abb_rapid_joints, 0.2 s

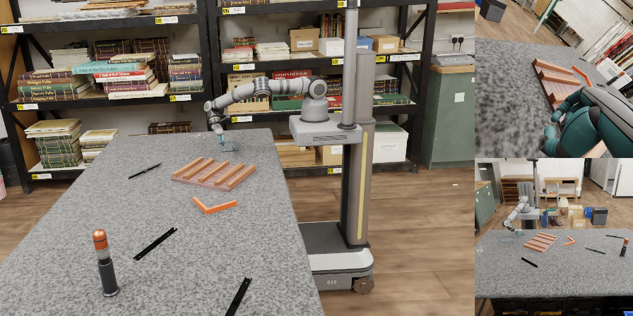R joints -12 81 -51 56 -94 -99 46, 527 12 66, -12 9 -99, -14 98 11, 3, tips 15 28 90, 15 51 92, 5 36 62. Torso joints 573. Base. Camera 431 1940 743, 1 -93 -36, -100 1 -6
MoveAbsJ [-12.2,80.8,-51.1,56.3,-94.4,-99.3,46.2], vmax, fine, tool0;
g_MoveTo 2.7;
Set_thumb [14.9,28.3,90.4];
Set_index [15.1,50.9,91.5];
Set_middle [5.4,36.3,62.0];
Set_torso [572.8];
Set_base [0.0,0.0,0.0];

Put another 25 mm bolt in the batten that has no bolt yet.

MoveAbsJ [-12.2,80.7,-51.2,56.4,-94.4,-99.3,46.1], vmax, fine, tool0;
g_MoveTo 2.6;
Set_thumb [15.0,28.7,90.4];
Set_index [14.8,50.2,91.4];
Set_middle [5.4,36.4,61.4];
Set_base [6.2,-48.6,0.2];
